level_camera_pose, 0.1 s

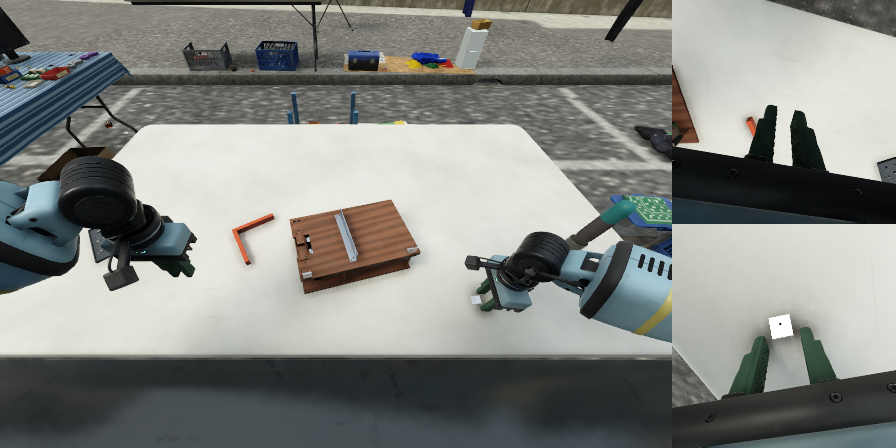R 372 588 226, 1 100 0, 13 0 99, 34. L -301 423 220, 0 100 0, -100 0 0, 16. Base. Camera 606, 0 78 62, 100 0 0
R593647306501600500513500599034 L425606305500600500400500500016 B500500500

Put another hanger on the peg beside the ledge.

R593648306
